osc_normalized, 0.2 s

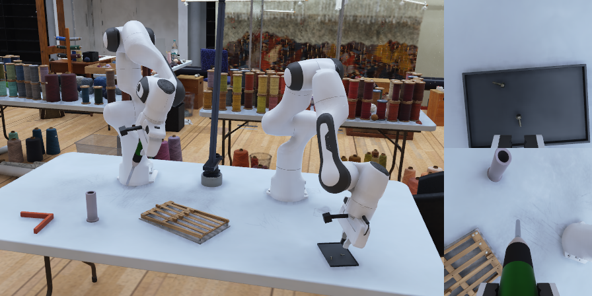R 409 -179 283, -15 -42 -89, -77 -52 37, 32. L 537 588 54, 7 -30 -95, -97 -24 0, 11. Camera 1976 464 808, -93 -20 -30, -21 98 2

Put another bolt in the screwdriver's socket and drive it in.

[0.000, 0.000, 0.000, 0.000, 0.000, 0.000, 0.99, 0.004, 0.015, 0.002, 0.220, 0.057, -0.013, 0.66]
